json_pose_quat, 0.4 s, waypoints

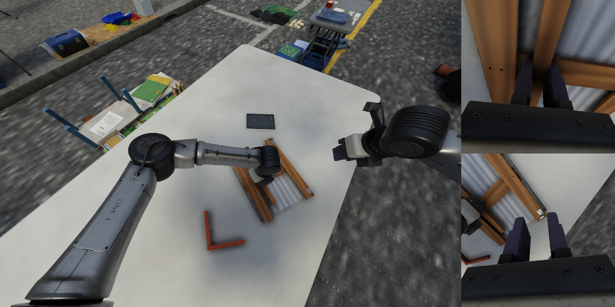R 433 -330 244, 26 0 -97, 0 -100 0, 26. L 430 -119 32, -1 -1 -100, 44 -90 0, 18. Base. Head 0 62. Camera 224 0 641, 47 0 -88, 0 -100 0
{"right": {"position": [0.433, -0.330, 0.244], "rotation": [0.001, -0.992, 0.001, -0.130], "gripper": 0.026}, "left": {"position": [0.430, -0.119, 0.032], "rotation": [0.003, 0.974, 0.225, -0.005], "gripper": 0.018}, "base": [0.000, 0.000, 0.000], "head": [-0.001, 1.083]}

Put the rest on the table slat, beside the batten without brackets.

{"left": {"position": [0.430, -0.120, 0.026], "gripper": 0.000}, "head": [-0.004, 1.082]}
